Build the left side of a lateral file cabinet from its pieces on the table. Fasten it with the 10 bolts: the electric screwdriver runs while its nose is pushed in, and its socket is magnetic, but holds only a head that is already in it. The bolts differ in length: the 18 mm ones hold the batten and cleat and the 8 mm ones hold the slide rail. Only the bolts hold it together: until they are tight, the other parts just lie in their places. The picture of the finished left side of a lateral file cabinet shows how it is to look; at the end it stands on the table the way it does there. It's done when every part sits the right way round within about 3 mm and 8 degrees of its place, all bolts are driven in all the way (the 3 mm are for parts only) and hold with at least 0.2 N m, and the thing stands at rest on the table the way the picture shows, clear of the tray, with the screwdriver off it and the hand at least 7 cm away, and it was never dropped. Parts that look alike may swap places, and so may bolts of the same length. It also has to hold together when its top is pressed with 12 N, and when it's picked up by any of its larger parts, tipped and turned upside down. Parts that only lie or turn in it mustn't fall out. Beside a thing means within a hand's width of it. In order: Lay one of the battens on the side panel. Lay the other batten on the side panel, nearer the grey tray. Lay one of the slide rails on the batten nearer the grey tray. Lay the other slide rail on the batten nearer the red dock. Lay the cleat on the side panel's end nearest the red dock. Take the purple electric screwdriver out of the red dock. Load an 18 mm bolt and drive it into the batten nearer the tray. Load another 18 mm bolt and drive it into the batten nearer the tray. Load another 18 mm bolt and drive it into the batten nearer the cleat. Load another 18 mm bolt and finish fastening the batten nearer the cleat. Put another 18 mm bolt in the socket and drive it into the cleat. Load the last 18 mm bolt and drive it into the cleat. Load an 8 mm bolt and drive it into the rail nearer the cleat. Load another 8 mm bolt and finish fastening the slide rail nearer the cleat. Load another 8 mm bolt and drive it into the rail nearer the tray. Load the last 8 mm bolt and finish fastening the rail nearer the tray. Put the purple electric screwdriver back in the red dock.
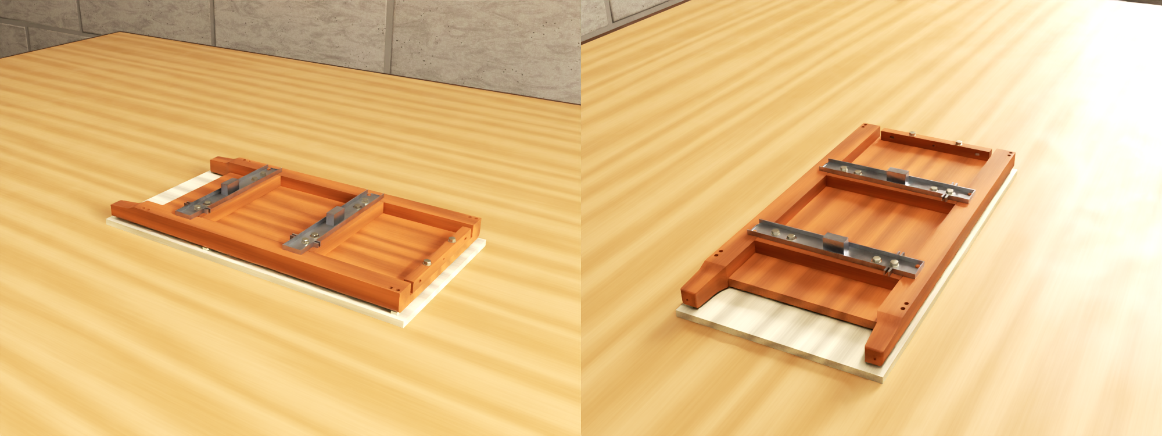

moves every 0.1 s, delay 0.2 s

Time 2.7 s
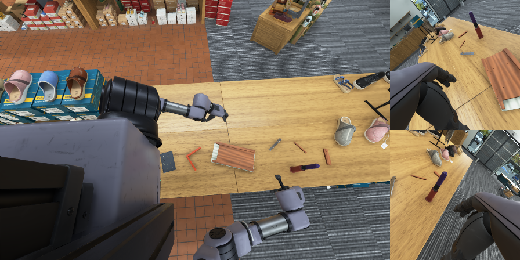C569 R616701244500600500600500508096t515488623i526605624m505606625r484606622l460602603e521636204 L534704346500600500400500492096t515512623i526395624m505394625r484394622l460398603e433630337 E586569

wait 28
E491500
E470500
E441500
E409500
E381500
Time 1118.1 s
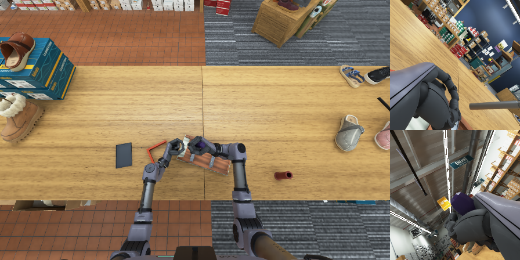C569 R488647281417482448461452579000t535564602i521539566m505538566r489534562l474531559e544651210 L483696303593515533535490407000t516458608i521449609m505455565r488458558l472461553e445651192 E500569

Ri498507493m503509492r503508492l501510488
Ri498507493m503509492r503508492l501510488
Ri498507493m503509492r503508492l501510488
Ri498507493m503509492r503508492l501510488
Ri498507493m503509492r503508492l501510488
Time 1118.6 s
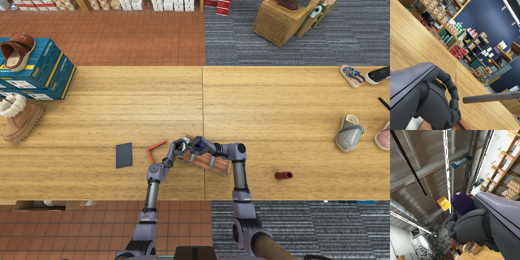C569 R491649286416482448462452579000t535564602i521539566m505538566r489534562l474531559e546654214 L489699309593516533534491406000t516458608i521449609m505455565r488458558l472461553e451653198 E500569

Ri498507493m503509492r503508492l501510488
Ri498507493m503509492r503508492l501510488
Ri498507493m503509492r503508492l501510488
Ri498507493m503509492r503508492l501510488
Ri498507493m503509492r503508492l501510488
Ri498507493m503509492r503508492l501510488
Ri498507493m503509492r503508492l501510488
Ri498507493m503509492r503508492l501510488
Ri498507493m503509492r503508492l501510488
Ri498507493m503509492r503508492l501510488
Ri498507493m503509492r503508492l501510488
Ri498507493m503509492r503508492l501510488
Ri498507493m503509492r503508492l501510488
Ri498507493m503509492r503508492l501510488
Ri498507493m503509492r503508492l501510488
Ri498507492m503509492r503508492l501510488
Ri498507492m503509492r503508492l501510488
Ri498507493m503509492r503508492l501510488
Ri498507493m503509492r503508492l501510488
Ri498507493m503509492r503508492l501510488
Ri498507493m503509492r503508492l501510488
Ri498507493m503509492r503508492l501510488
Ri498507493m503509492r503508492l501510488
Ri498507493m503509492r503508492l501510488
Ri498507493m503509492r503508492l501510488
Ri498507493m503509492r503508492l501510488
Ri498507493m503509492r503508492l501510488
Ri498507493m503509492r503508492l501510488
Ri498507493m503509492r503508492l501510488
Ri498507493m503509492r503508492l501510488
Ri498507493m503509492r503508492l501510488
Ri498507493m503509492r503508492l501510488
Ri498507493m503509492r503508492l501510488
Ri498507493m503509492r503508492l501510488
Ri498507493m503509492r503508492l501510488
Ri498507493m503509492r503509492l501510488
Ri498507493m503509492r503509492l501510488
Ri498507492m503509492r503508492l501510488
Ri498507492m503509492r503508492l501510488
Ri498507493m503509492r503508492l501510488
Ri498507493m503509492r503508492l501510488
Ri498507493m503509492r503508492l501510488
Ri498507493m503509492r503508492l501510488
Ri498507493m503509492r503508492l501510488
Ri498507493m503509491r503508492l501510488
Ri498507492m503509491r503508492l501510488
Ri498507492m503509492r503508492l501510488
Ri498507493m503509492r503508492l501510488
Ri498507493m503509492r503508492l501510488
Ri498507493m503509492r503508492l501510488
Ri498507493m503509492r503508492l501510488
Ri498507493m503509492r503508492l501510488
Ri498507493m503509492r503508492l501510488
Ri498507493m503509492r503508492l501510488
Ri498507493m503509492r503508492l501510488
Ri498507493m503509492r503508492l501510488
Ri498507492m503509492r503508491l501510488
Ri498507492m503509491r503508491l501510488
Ri498507493m503509491r503508491l501510488
Ri498507493m503509492r503508492l501510488
Ri498507493m503509492r503508492l501510488
Ri498507493m503509492r503508492l501510488
Ri498507493m503509492r503508492l501510488
Ri498507493m503509492r503508492l501510488
Ri498507493m503509492r503508492l501510488
Ri498507493m503509492r503508492l501510488
Ri498507493m503509492r503508492l501510488
Ri498507493m503509492r503508492l501510488
Ri498507493m503509492r503508492l501510488
Ri498507493m503509492r503508492l501510488
Ri498507493m503509492r503508492l501510488
Ri498507493m503509492r503508492l501510488
Ri498507493m503509492r503508492l501510488
Ri498507493m503509492r503508492l501510488 L492499500500500501500t500499499i500501499m500501501r500500501
Ri498507493m503509492r503508492l501510488 L480497499499501503500t500502500i500498500m500501505r500501504l500501503
Ri498507493m503509492r503508492l501510488 L465495498497502508500t500506501i501494501m500500506r500502507l500502506
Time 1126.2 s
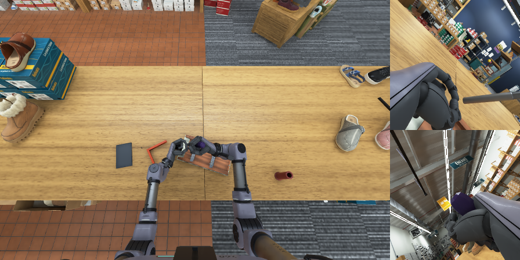C569 R491649286416482448462452579000t535564602i521539566m505538566r489534562l474531559e546654214 L489699309593516533534491406000t516458608i521449609m505455565r488458558l472461553e451653198 E500569

Ri498507493m503509492r503508492l501510488 L454493497495504514500t500507501i501493501m500500506r500501507
Ri498507493m503509492r503508492l501510488 L450491497495506518500t500505501m500500505l500501504
Ri498507493m503509492r503508492l501510488 L450491497495507520500
Ri498507493m503509492r503508492l501510488 L450492496495507521500
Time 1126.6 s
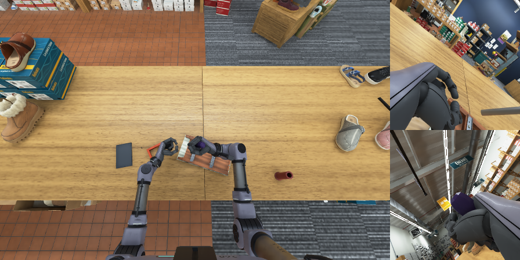C569 R488647281417482448461452579000t535564602i521539566m505538566r489534562l474531559e544651209 L470694302591532528532491406000t516463608i522443609m505456572r489460565l473463558e440650189 E500569

Ri498507493m503509492r503508492l501510488 L447493496495507522500
Ri498507492m503509492r503508492l501510488 L446494495495507523500
Ri498507492m504509492r503508492l501510488 L447494495496507524500
Ri498507493m504509492r503508492l501510488 L450495495497507524500
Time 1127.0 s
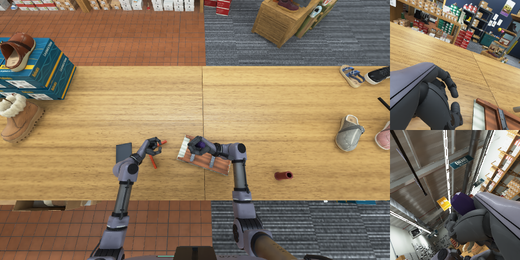C569 R491650286416482448462452579000t535564602i521539566m505538566r489534562l474531559e546654214 L450695305578560514523493403000t516465609i522442609m505456574r489460566l473463560e426651194 E500569

Ri498507493m504509492r503508492l501510488 L451495495497507524500
Ri498507493m504509492r503508492l501510488 L450494495497508526500
Ri498507493m504509491r503508492l501510488 L451495495498508527500
Ri498507493m504509491r503508492l501510488 L454496495499508527500
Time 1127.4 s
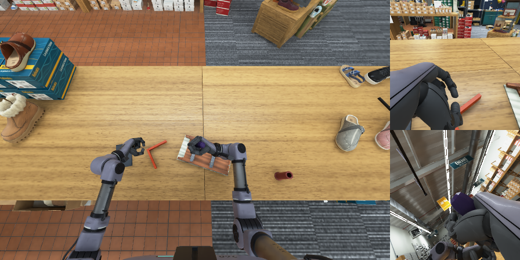C569 R491650286416482448462452579000t535564602i521539566m505538566r489534562l474531559e546654214 L426694303553585504515495401000t516465609i522442609m505456574r489460566l473463560e409646195 E500569

Ri498507493m504509492r503508492l501510488 L457498495500509528500
Ri498507493m504509492r503508492l501510488 L466499496501508525500
Ri498507493m504509492r503508492l501510488 L479500497501506519500
Ri498507493m504509492r503508492l501510488 L491501498500504512500
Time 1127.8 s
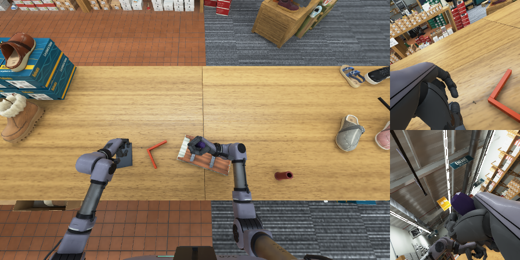C569 R491650286416482448462452579000t535564602i521539566m505538566r489534562l474531559e546654214 L405692301515599499504499400000t516465609i522442609m505456574r489460566l473463560e399641195 E500569

Ri498507493m504509492r503508492l501510488 L498501499500502506500
Ri498507493m504509492r503508492l501510488
Ri498507493m504509492r503508492l501510488
Ri498507493m504509492r503508492l501510488
